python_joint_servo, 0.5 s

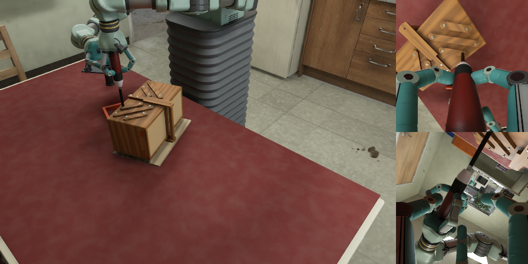R joints 64 26 -63 74 -56 50 3, 619 39 328, 14 98 -10, -99 14 0, 69, tips 0 -43 146, 37 21 147, -37 21 147. L joints 102 11 -100 50 -114 112 14, 641 112 318, 1 2 -100, 98 21 2, 25, tips 0 22 131, 18 -10 131, -17 -9 131. Torso joints 404. Base. Camera 1199 1000 835, -58 -54 -61, -67 74 -1
right.servo_j([1.124, 0.453, -1.098, 1.284, -0.971, 0.880, 0.052])
right.gripper.move(0.069)
right.move_thumb(0.000, -0.043, 0.146)
right.move_index(0.037, 0.021, 0.147)
right.move_middle(-0.037, 0.021, 0.147)
left.servo_j([1.786, 0.191, -1.748, 0.877, -1.989, 1.957, 0.240])
left.gripper.move(0.025)
left.move_thumb(0.000, 0.022, 0.131)
left.move_index(0.018, -0.010, 0.131)
left.move_middle(-0.017, -0.009, 0.131)
torso.move(0.404)
base.move(0.000, 0.000, 0.000)

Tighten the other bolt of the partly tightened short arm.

right.servo_j([1.124, 0.452, -1.098, 1.283, -0.971, 0.881, 0.052])
right.move_thumb(0.000, -0.043, 0.147)
left.servo_j([1.788, 0.191, -1.749, 0.875, -1.987, 1.960, 0.235])
left.gripper.move(0.010)
left.move_thumb(0.001, 0.008, 0.122)
left.move_index(-0.003, 0.003, 0.113)
left.move_middle(-0.003, 0.000, 0.121)
